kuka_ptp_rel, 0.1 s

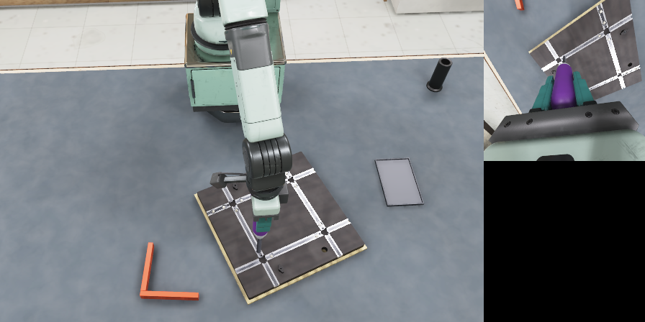R joints -4 43 5 95 -5 43 -81, 515 36 187, 0 0 -100, -100 -4 0, 34. Camera 1001 -31 1071, -58 3 -81, 5 100 0

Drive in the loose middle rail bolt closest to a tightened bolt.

PTP_REL {A1 -0.02, A2 -0.03, A3 -0.01, A4 0.20, A5 -0.01, A6 -0.17, A7 0.03}
GRIP(24.5)
